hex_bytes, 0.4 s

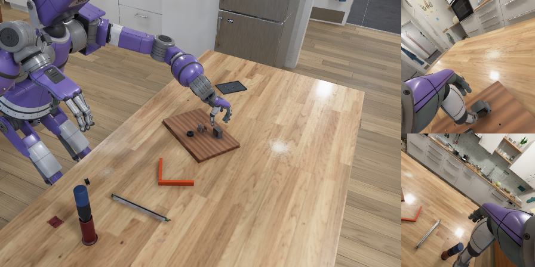R -292 541 732, 1 100 0, 91 -1 -41, 96, tips 15 -12 123, 21 106 124, 4 106 125, -13 107 122. L 147 866 1201, 0 100 1, -84 1 -54, 48, tips 15 -15 124, 24 -78 126, 6 -79 125, -10 -41 66. Base. Camera 1717, 5 62 79, 100 -8 0

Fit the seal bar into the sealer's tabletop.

8008008008008008000008008008008008008008008008008008008007C68E87DB6DC7E49257E7800800800800800800800800800800800800800800800
